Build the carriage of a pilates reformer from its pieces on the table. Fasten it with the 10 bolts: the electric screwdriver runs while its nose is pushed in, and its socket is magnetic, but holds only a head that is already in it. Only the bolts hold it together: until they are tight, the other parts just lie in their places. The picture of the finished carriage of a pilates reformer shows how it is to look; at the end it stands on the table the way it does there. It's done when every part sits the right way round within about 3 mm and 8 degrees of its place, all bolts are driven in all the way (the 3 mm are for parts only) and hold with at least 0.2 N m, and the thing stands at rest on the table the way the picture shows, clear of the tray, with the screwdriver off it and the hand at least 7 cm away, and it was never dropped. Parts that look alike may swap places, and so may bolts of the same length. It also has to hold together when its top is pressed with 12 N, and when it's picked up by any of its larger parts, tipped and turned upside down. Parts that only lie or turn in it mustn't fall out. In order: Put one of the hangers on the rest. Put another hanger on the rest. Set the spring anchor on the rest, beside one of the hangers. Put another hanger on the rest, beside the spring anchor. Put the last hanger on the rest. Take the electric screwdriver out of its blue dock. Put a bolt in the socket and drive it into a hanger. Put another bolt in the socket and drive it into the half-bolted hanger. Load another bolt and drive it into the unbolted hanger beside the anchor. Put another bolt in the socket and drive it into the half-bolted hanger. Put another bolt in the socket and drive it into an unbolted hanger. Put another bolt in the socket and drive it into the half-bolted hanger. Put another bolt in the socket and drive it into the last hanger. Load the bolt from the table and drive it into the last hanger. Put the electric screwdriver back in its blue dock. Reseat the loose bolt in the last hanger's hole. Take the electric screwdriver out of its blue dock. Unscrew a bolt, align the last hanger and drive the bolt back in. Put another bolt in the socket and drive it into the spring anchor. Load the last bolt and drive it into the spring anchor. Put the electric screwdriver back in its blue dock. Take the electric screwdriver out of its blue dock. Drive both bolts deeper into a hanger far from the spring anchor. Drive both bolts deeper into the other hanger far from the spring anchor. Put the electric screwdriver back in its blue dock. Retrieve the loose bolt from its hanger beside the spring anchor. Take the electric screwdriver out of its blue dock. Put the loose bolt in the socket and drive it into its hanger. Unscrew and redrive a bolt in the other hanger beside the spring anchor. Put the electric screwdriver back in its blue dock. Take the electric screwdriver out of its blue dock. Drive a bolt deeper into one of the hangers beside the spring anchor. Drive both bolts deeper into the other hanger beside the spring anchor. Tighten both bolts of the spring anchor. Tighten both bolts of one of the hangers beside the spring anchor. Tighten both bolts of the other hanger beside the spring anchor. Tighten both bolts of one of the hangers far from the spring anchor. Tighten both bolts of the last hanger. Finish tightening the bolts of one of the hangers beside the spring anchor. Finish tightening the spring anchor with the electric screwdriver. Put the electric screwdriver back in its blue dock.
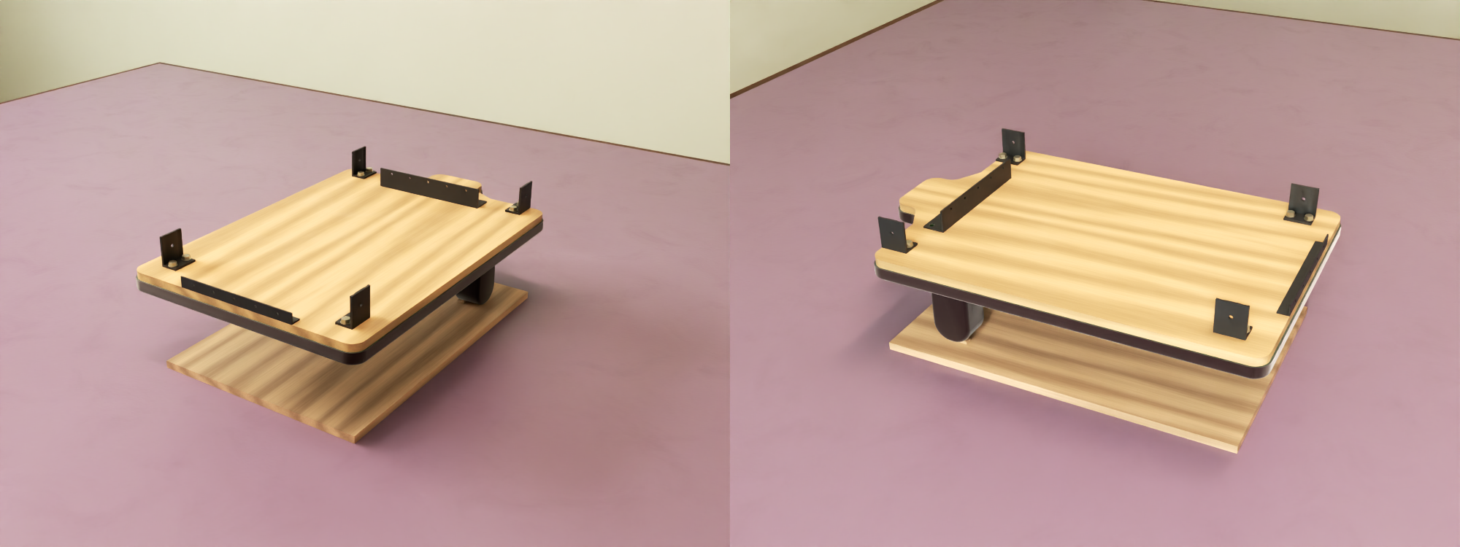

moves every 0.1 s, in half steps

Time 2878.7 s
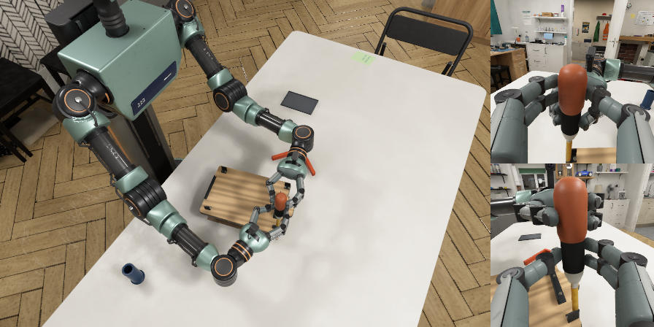C556 R515721356565504576576498435023t500480645i512521647m488520646e416709363 L517710358466501406406500534027t500522645i512478646m488478646e476708465

R499494498500490500500t500499500i500501500m500501500 L498496507500488500500
Rt500498500i500503500m500503500 L496494505
R495494504497498500500t500498499i500504500m500504500 L498494504
Rt500493500i500509500m500508500
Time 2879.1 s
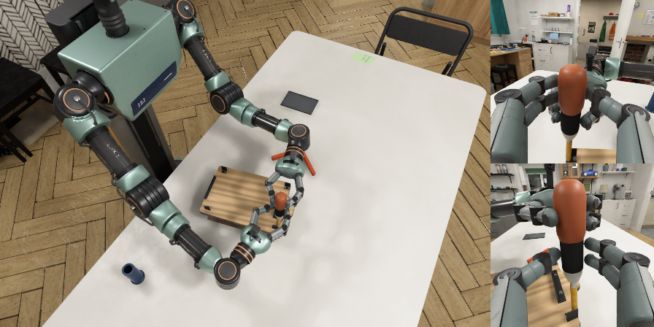C556 R515721356562504579579497438031t500476645i512524647m488524646e419705362 L517710358470502405405499530027t500522645i512478646m488478646e473712465

Rt500492500 L498492504
R498494504i500505499
L498490504
R496492505
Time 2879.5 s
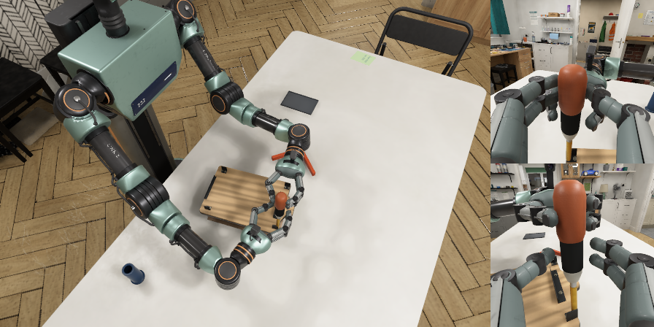C556 R515721356562504579579497438044t500469645i512530646m488530647e419705362 L517709358470501405405500530027t500522645i512478646m488478646e473712465

R496492505 L497490502
R498492504 L497492502
R500492503500502500500 L500492503500502500500
R500490503500504500500 L500492503500504500500
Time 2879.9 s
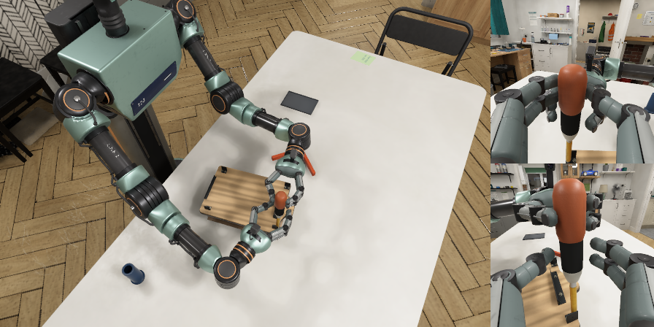C556 R515720356562504578578497438044t500469645i512530646m488530647e419705362 L517708358469501405405500531027t500522645i512478646m488478646e473711465

R498490504500508500500 L501492504500508500500
R496490505500508500500 L500490503498508501500
R496494505500506500500 L500490503499506498500
L498494504
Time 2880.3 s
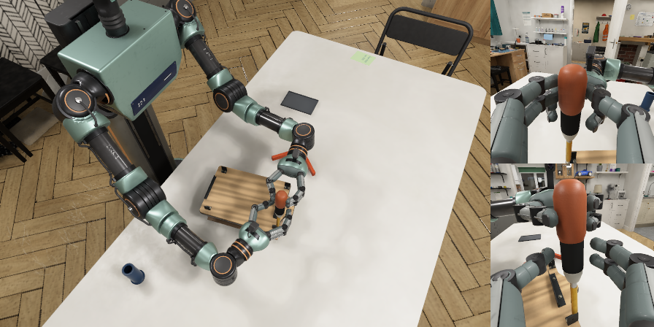C556 R515718356566505575575497434044t500469645i512530646m488530647e416710363 L517707358465501406406500535027t500522645i512478646m488478646e476708465

R497496502 L498496504500502500500
hold
hold
R498498504
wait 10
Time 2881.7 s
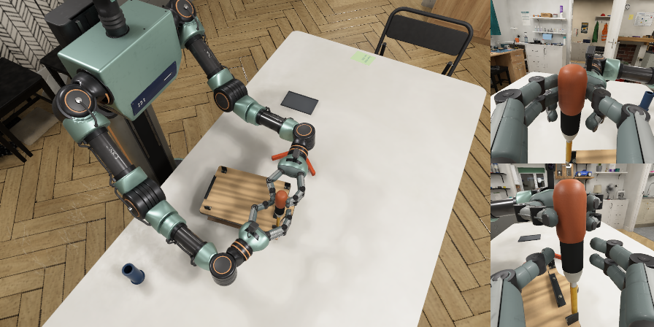C556 R515718356566504575575497434044t500469645i512530646m488530647e415710363 L517707358464501407407500536027t500522645i512478646m488478646e477708465

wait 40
R498498504500502500500 L498498504
R498500504501502502500 L497502502
R497502502 L498504501
R497500502501500502500
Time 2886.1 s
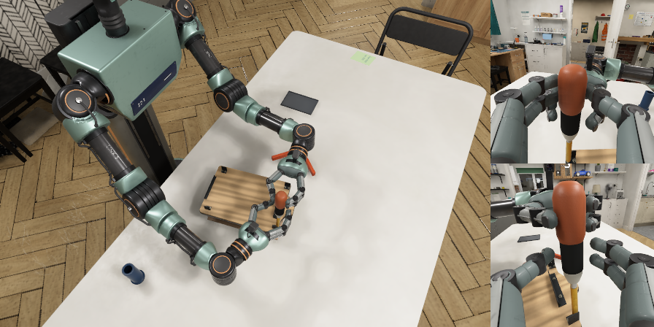C556 R515719356567504574575498433044t500469645i512530646m488530647e415710364 L517708358464501407407499536027t500522645i512478646m488478646e477708465

R497502502 L498498501
R497502502 L497500502
R498504504 L497502502
R498504504t500502500i500497500m500497500 L497504502
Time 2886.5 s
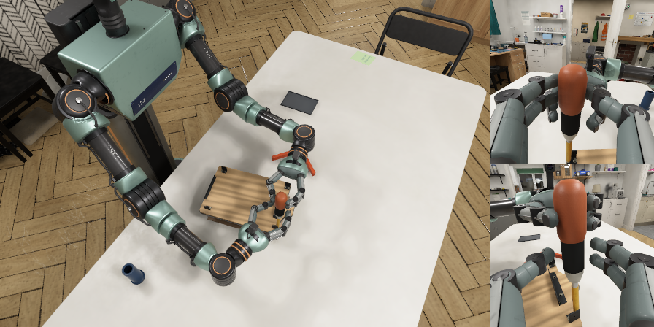C556 R514720356567504575575499433044t500469645i512530646m488530647e415710364 L517709358464501407407500536027t500522645i512478646m488478646e477707464

R498504504t500504500i500495500m500495500
R498502504 L498500504
Rt500504500i500496500m500495500
Rt500504500i500496500m500495500
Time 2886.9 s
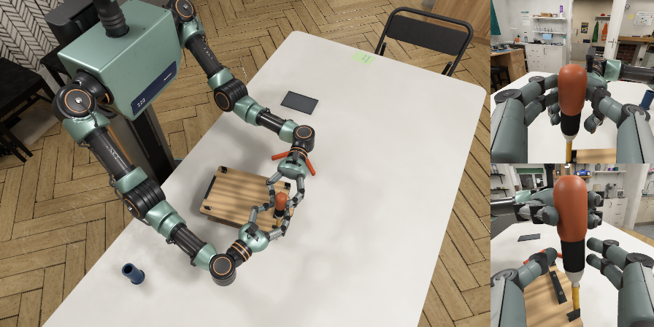C556 R514721356567504575575499433035t500473645i512525646m488525646e415710364 L517709358464501407407500536027t500522645i512478646m488478646e477707464

Rt500504500i500496500m500495500
Rt500504500i500496500m500495500
Rt500504500i500496500m500501500
Rt500504501i500501500m500501500
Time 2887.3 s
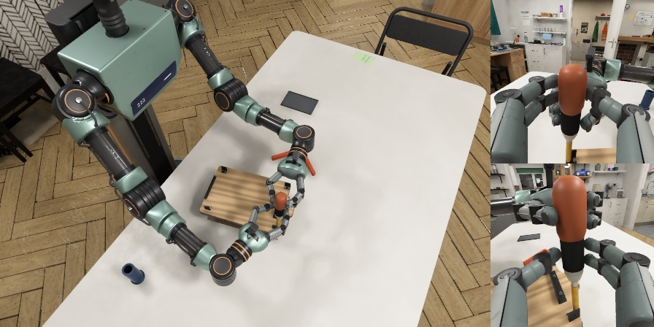C556 R515721356567504574575499433028t500478645i512522647m488522647e415710364 L516709358464501407407500536027t500522645i512478646m488478646e477707464

Rt500501501i500501500
Rt500510496i500491497m500489497
Rt500522490i500480493m500479493
Rt500532482i500472488m500472488
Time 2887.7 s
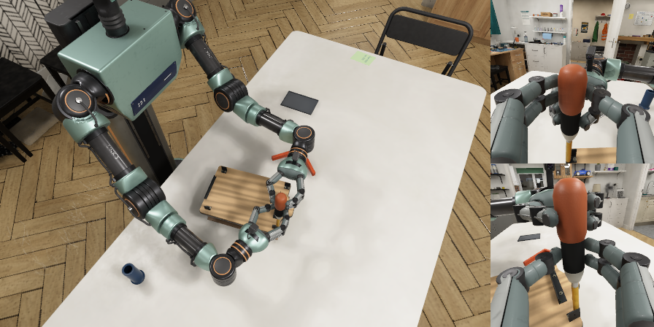C556 R515721356567504575575499433024t500480645i512521646m488521647e415710364 L517710358464501407407500536027t500522645i512478646m488478646e477708464

Rt500530483i500474489
Rt500531483i500473489m500473488
hold
hold
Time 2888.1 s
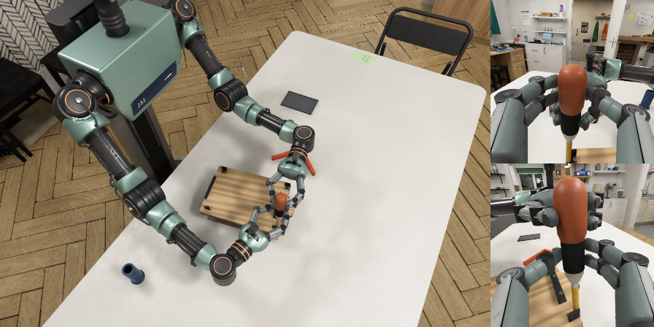C556 R515721356567504575575499433023t500481644i512521646m488521646e415710364 L517710358464501407407500536027t500522645i512478646m488478646e477708464

hold
hold
hold
hold
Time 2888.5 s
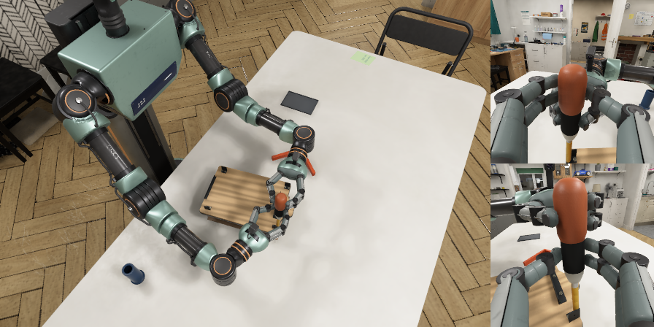C556 R515721356567504575575499433023t500481644i512521646m488521646e415710364 L517709358464501407407500536027t500522645i512478646m488478646e477708464

hold
hold
hold
hold
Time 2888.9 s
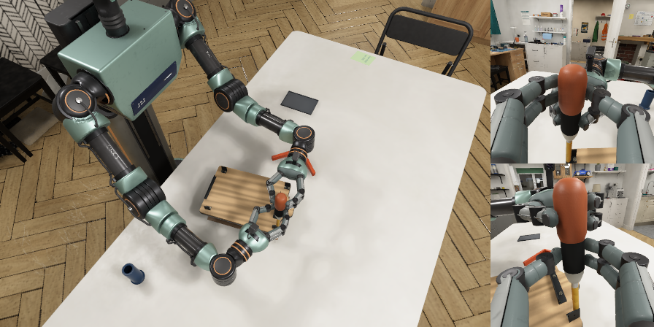C556 R515721356567504575575499433023t500481644i512521646m488521646e415710364 L517709358464501407407500536027t500522645i512478646m488478646e477708464

hold
hold
hold
hold
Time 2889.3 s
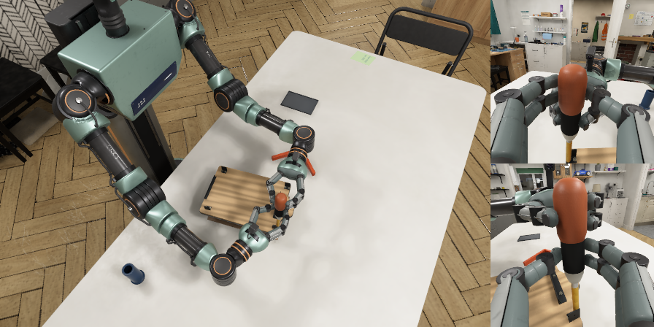C556 R515721356567504575575499433023t500481644i512521646m488521646e415710364 L517709358464501407407500536027t500522645i512478646m488478646e477708464

hold
hold
hold
hold
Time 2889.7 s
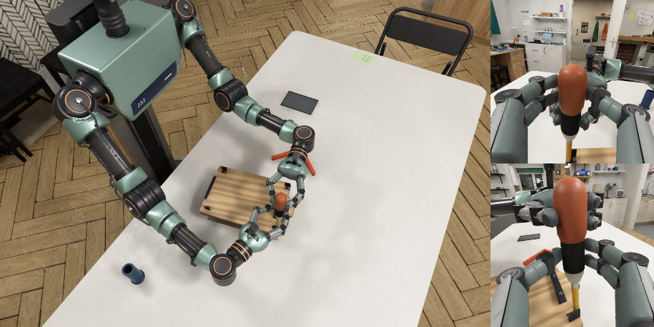C556 R515721356567504575575499433023t500481644i512521646m488521646e415710364 L517709358464501407407500536027t500522645i512478646m488478646e477708464

hold
hold
hold
hold
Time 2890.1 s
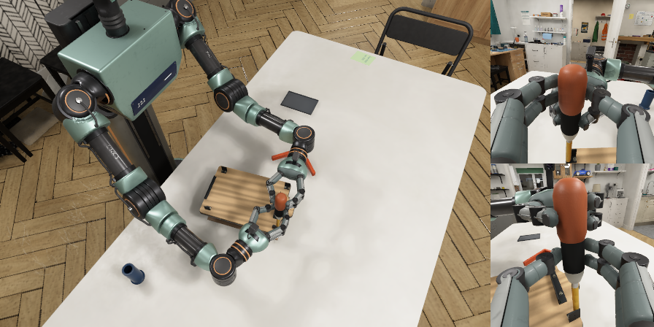C556 R515721356567504575575499433023t500481644i512521646m488521646e415710364 L517709358464501407407500536027t500522645i512478646m488478646e477708464

hold
hold
hold
hold
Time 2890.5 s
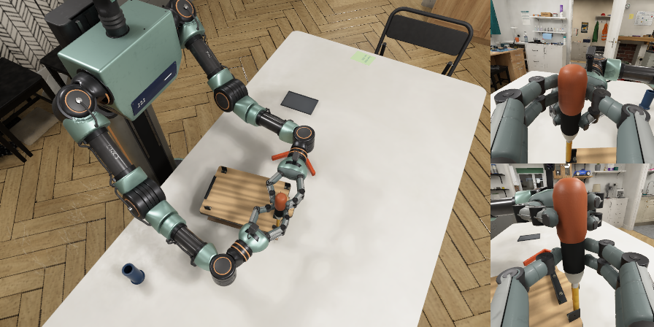C556 R515721356567504575575499433023t500481644i512521646m488521646e415710364 L517709358464501407407500536027t500522645i512478646m488478646e477708464

hold
hold
Lt500467483
hold
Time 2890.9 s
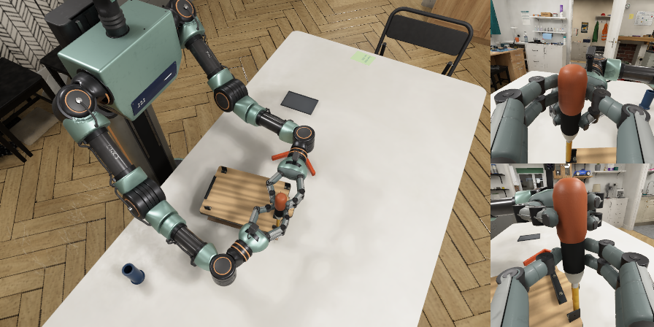C556 R515721356567504575575499433023t500481644i512521646m488521646e415710364 L517709358464501407407500536027t500522645i512478646m488478646e477708464

hold
hold
hold
hold
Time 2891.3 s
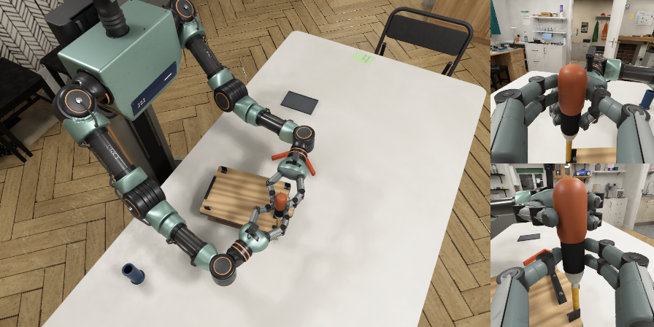C556 R515721356567504575575499433023t500481644i512521646m488521646e415710364 L517709358464501407407500536027t500522645i512478646m488478646e477708464

hold
hold
hold
hold
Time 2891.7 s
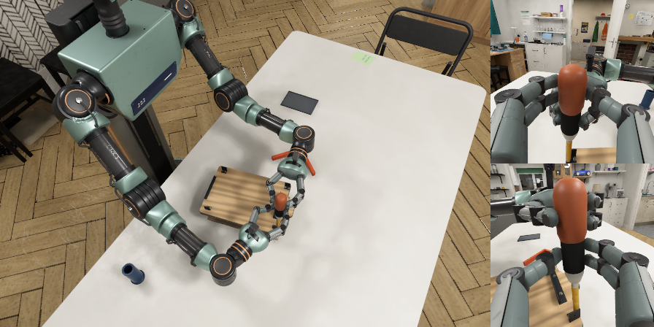C556 R515721356567504575575499433023t500481644i512521646m488521646e415710364 L517709358464501407407500536027t500522645i512478646m488478646e477708464

hold
hold
hold
hold
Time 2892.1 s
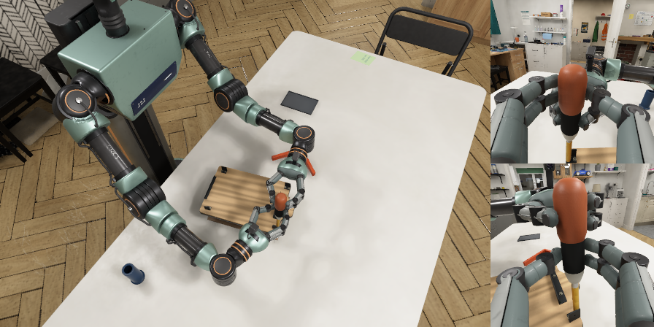C556 R515721356567504575575499433023t500481644i512521646m488521646e415710364 L517709358464501407407500536027t500522645i512478646m488478646e477708464

hold
hold
hold
hold
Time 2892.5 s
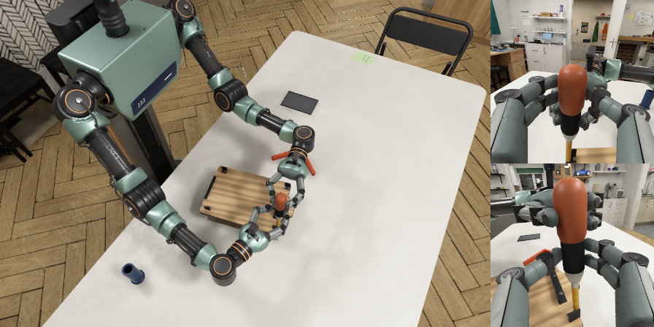C556 R515721356567504575575499433023t500481644i512521646m488521646e415710364 L517709358464501407407500536027t500522645i512478646m488478646e477708464

Lm500525491
hold
hold
hold
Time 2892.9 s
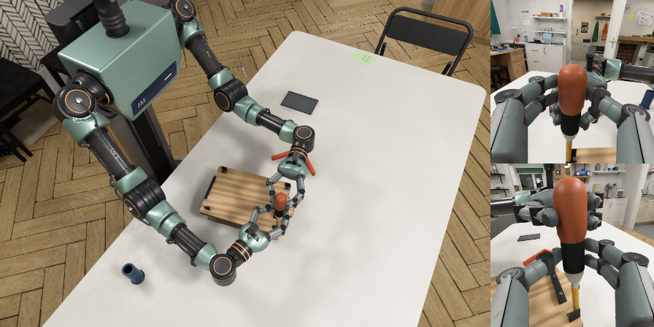C556 R515721356567504574575499433023t500481644i512521646m488521646e415710364 L517709358464501407407500536027t500522645i512478646m488478646e477708464

hold
hold
hold
hold
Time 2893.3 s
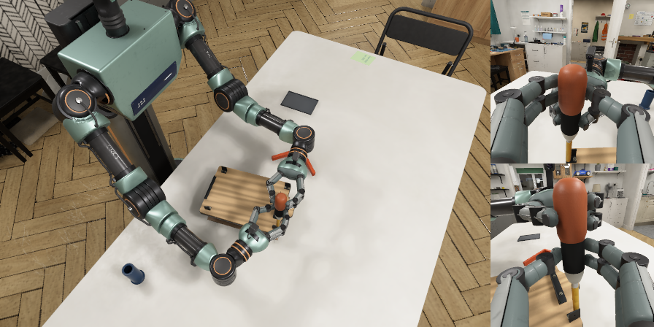C556 R515721356567504574575499433023t500481644i512521646m488521646e415710364 L517709358464501407407500536027t500522645i512478646m488478646e477708464

Lm500525490
hold
hold
hold
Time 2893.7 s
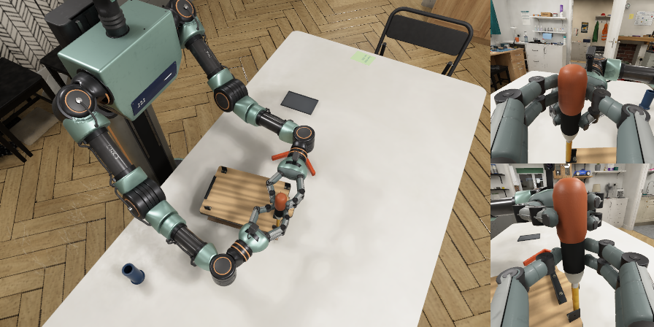C556 R515721356567504574575499433023t500481644i512521646m488521646e415710364 L517709358464501407407500536027t500522645i512478646m488478646e477708464

R495500504 L498498504
R495504504 L498504504
R497508502 L498508504
R497510502 L501510504
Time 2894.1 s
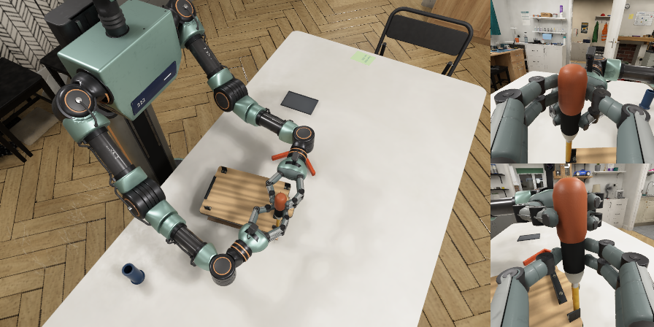C556 R514722356567504574575499433023t500481644i512521646m488521646e415710364 L516710358464501407407500536027t500522645i512478646m488478646e477707464

R498508501 L500510503
L500506503
L500504503
hold
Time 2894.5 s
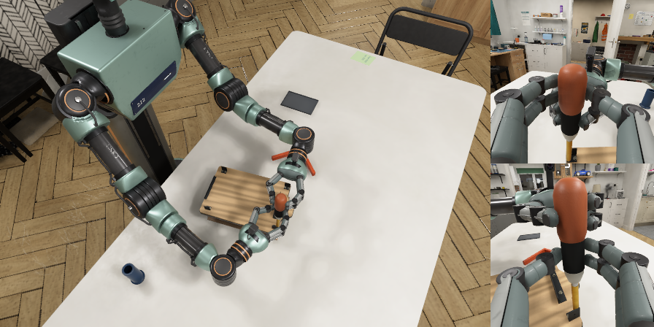C556 R515723356567504575575499433023t500481644i512521646m488521646e416710364 L516711358464501407407500536027t500522645i512478646m488478646e477707464

hold
hold
R497498502m500472488 L498498504m500524491
R497492502t500529484 L498494504
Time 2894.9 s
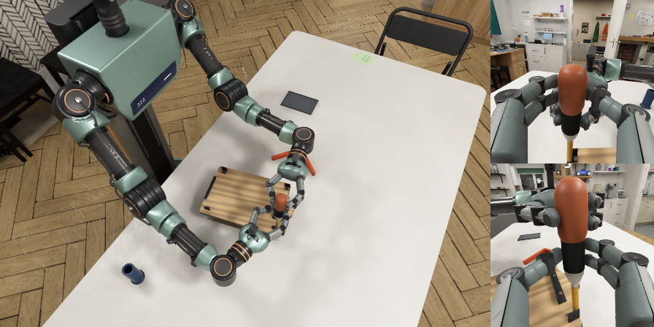C556 R514723356566504575575499434022t500482644i512521646m488521646e416710364 L517711358464501407407500536027t500522645i512478646m488478645e477707464

R497490502 L498492504
R498490501 L500490503
R497490502
L498494504
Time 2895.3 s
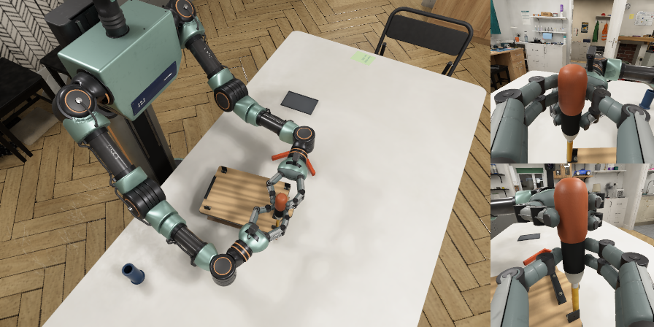C556 R515722356567505574575499433023t500482644i512521646m488521646e415711364 L517710358464501407407499536027t500522645i512478646m488478645e477707464

R497494502
hold
hold
hold
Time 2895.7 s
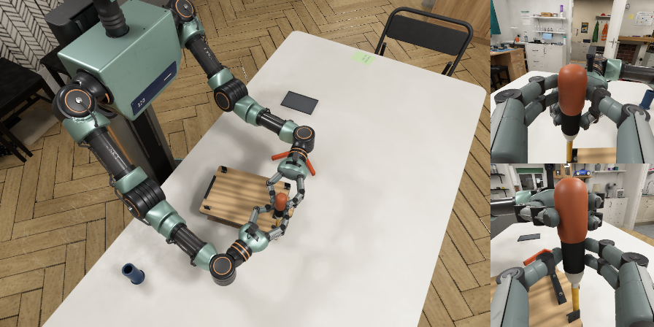C556 R514721356567504574575499433022t500481644i512521646m488521646e415710364 L517710358464501407407499536027t500522645i512478646m488478645e477707464

hold
hold
R497496502500498500500t500521490i500480492m500480492 L498496504500498500500
R497496500500492500500t500507498i500494499m500494499 L495496504500492500500
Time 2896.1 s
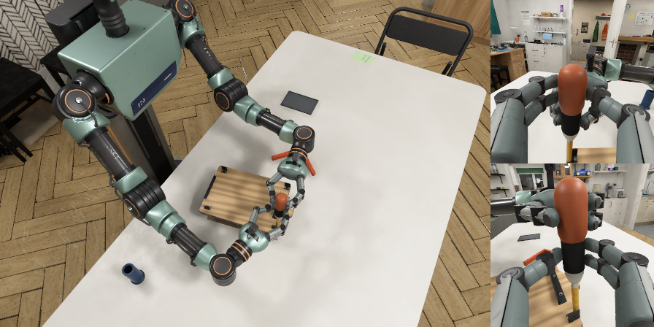C556 R515721356566504575575499434023t500481644i512521646m488521646e415710364 L517710358465501406406499535027t500522645i512478646m488478645e477708465

R497496500500488500500t500499500i500501500m500501500 L495494504499488498500
R498494501t500498500i500502500m500502500
Rt500498500i500504500m500503500 L498494504
R498494504t500497500i500504500m500504500
